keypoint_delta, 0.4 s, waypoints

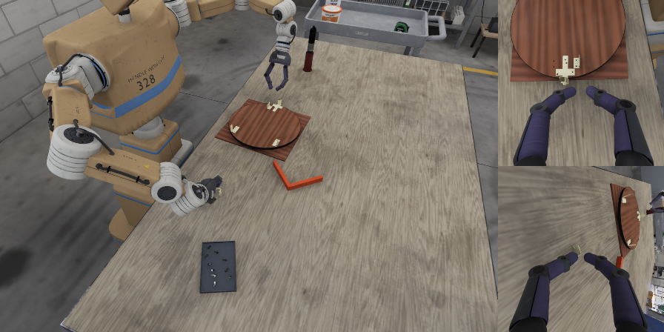R -102 770 654, 19 67 72, 57 -67 48, 9, tips 0 -13 146, 0 12 147. L 117 744 1212, -18 87 -46, -90 4 43, 15, tips 0 16 146, 0 -15 146. Base. Camera 824, 1 71 70, 100 -1 0

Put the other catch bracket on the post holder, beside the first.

R508484521500530459465529485t500500500i500501500 L500500500496500502504500498t500500500i500500500 B500500500
